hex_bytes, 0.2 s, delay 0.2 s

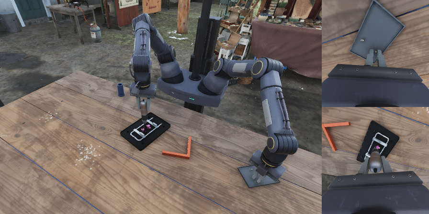R -69 526 654, 0 100 0, -99 0 17, 34. L 427 687 389, 0 100 1, 61 0 -79, 11. Base. Camera 1474, 1 63 78, 100 -2 0

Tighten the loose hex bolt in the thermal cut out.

800800800800800800FFF800800800800800800E68800800800
